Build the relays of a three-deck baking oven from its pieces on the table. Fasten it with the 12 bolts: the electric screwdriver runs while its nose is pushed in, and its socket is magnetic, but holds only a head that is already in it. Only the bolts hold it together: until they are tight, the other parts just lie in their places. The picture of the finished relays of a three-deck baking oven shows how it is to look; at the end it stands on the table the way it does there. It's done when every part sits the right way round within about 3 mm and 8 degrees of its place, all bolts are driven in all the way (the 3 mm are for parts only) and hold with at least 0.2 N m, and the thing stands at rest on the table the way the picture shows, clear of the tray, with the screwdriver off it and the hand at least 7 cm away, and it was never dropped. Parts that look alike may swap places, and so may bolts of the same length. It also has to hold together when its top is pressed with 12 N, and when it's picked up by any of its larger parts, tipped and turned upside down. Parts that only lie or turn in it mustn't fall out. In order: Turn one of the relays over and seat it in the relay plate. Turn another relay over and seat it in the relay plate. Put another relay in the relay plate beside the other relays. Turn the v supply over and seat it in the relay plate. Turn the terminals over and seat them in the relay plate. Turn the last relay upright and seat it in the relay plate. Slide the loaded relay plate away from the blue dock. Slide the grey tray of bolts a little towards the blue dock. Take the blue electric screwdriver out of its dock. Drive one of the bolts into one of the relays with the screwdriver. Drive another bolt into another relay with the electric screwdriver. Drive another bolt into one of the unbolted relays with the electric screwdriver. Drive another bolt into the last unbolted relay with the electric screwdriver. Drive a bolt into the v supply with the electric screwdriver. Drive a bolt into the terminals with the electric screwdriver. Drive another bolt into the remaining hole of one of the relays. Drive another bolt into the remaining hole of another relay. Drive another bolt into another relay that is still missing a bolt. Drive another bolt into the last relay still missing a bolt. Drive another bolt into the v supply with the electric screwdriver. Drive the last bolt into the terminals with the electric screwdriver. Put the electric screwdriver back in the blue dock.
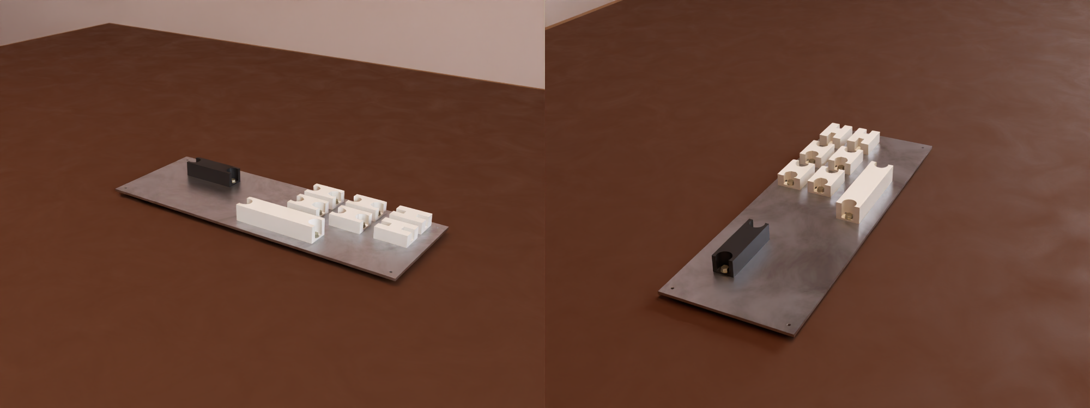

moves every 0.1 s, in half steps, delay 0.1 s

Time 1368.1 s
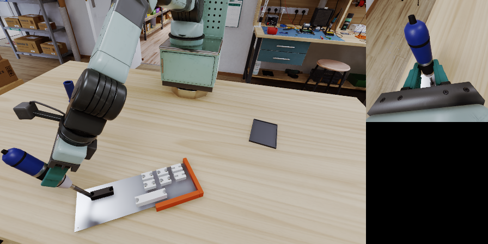C538 R430590314443581486471496596033e479506393

R468464504501504496500
R457462540499516504500
R451466571496526509500
R445470589497532511500
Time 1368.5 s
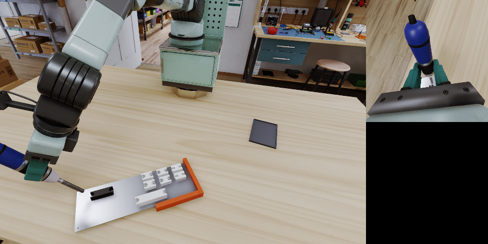C538 R423585317445583490476496597033e475504395

R447472595499534511500
R447472597499534513500
R446472601499536513500
R450474598501536512500
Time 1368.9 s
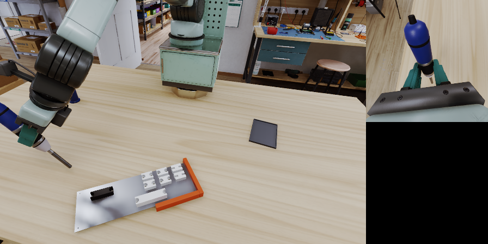C538 R411579337437578502501498600033e474491401

R451474596503536512500
R454474597503536512500
R458474600503536512500
R463474601503536512500e486480518
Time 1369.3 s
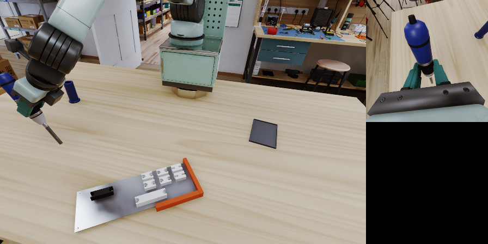C538 R400573358434572520528498596033e472484404

R463474603505536511500
R467476600505534511500
R471478601507534511500
R474480598507534511500
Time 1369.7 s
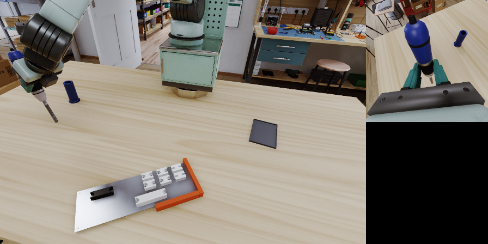C538 R392568381436566540552499585033e469480408

R474480598507534511500
R478480595508532508500
R480480594508532508500
R481478598508534508500
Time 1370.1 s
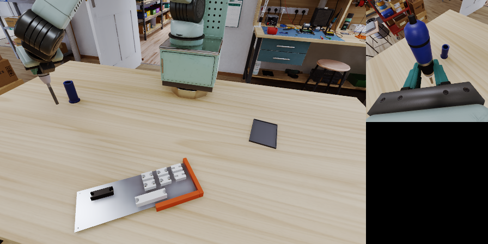C538 R387564402444559558572500570033e466479411

R482478596508532506500
R482480596510532506500
R481480592510532506500
R477480593510532506500
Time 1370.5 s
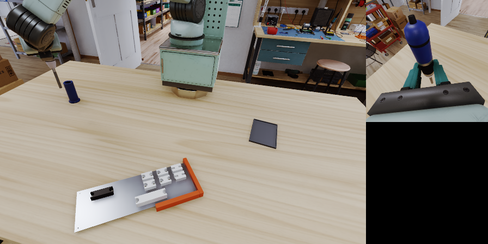C538 R383560423458553574587500550033e461478415

R477488585509528504500
R484504564509522502500
R491514537505514503500
R496510516
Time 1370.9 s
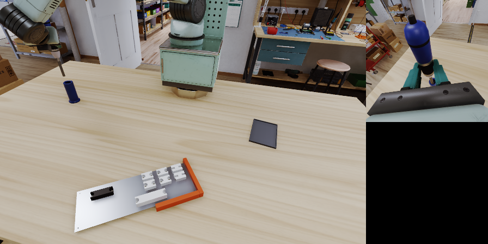C538 R378558441473547584595500530033e453482419

hold
R500498500502500499500
hold
hold
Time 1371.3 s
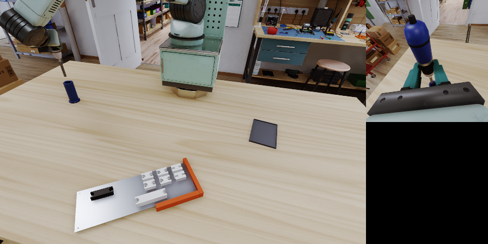C538 R378559443475546585596501528033e452483419

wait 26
R499506498
R501518498
R502526499
R502526499
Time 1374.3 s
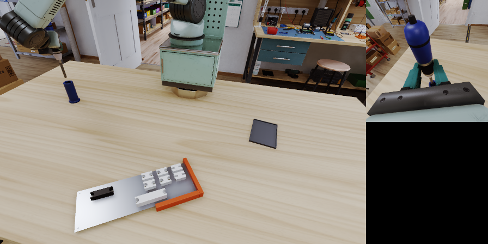C538 R378561443475546586596501527033e451485418

R502526499
R502528499
R500528500
R500528500
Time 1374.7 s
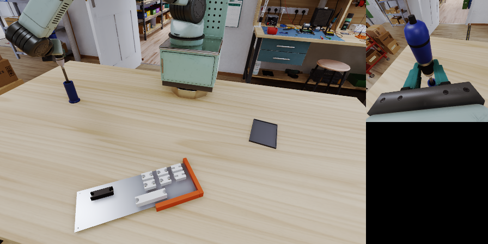C538 R378568443475545586596501527033e450489417

R500532500
R500540500
R500546500500500500500
R499544498
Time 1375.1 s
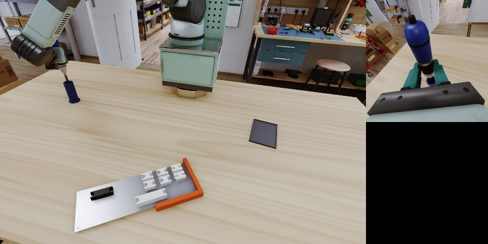C538 R378575443475545586596501527033e448494415

R499534498
R500522500
R500514500
R502512499
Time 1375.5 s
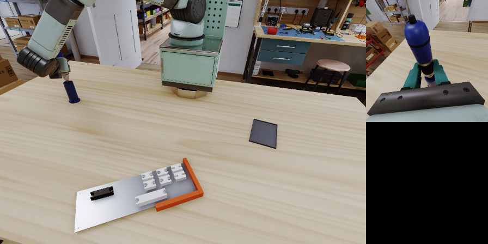C538 R378583443475546585596501528033e447500414

R502512499
R499512498
R499512498
R500514500
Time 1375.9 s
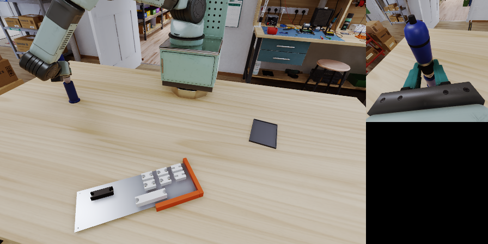C538 R378586443475546585596501528033e446502414

R500510500
hold
hold
hold
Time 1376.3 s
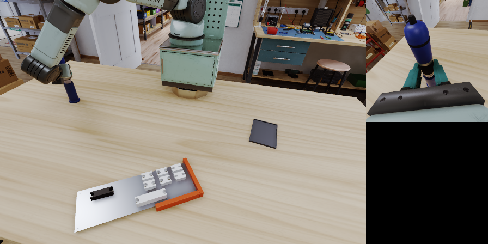C538 R378588443475545586596501528033e446504413

hold
hold
hold
hold
R500502500498500501530
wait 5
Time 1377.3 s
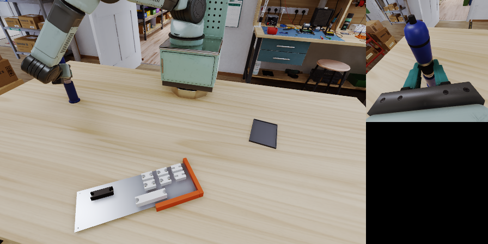C538 R378588443475546585596501527033e446504414

R500500500
hold
R499498498
R504490482
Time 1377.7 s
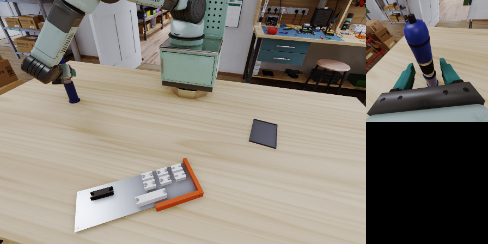C538 R378589443475546585596501528063e446503414

R511478462
R517468446
R520462435
R521450432
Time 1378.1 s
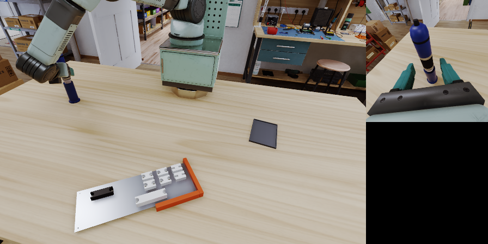C538 R380584436475546585596501528063e448502412

R518440437
R515440448
R512450461
R505470480
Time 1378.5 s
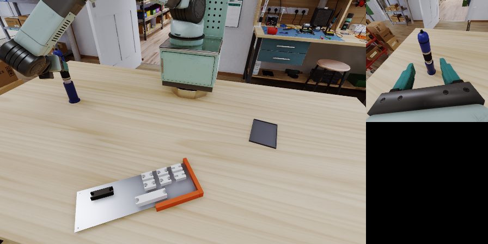C538 R384572422475546585596501528063e454498409

R502488493
R500498500
hold
hold
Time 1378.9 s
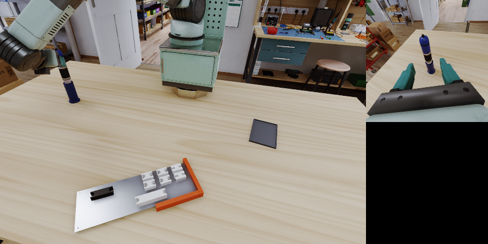C538 R385568419475546585596501528063e455496409

hold
hold
hold
hold
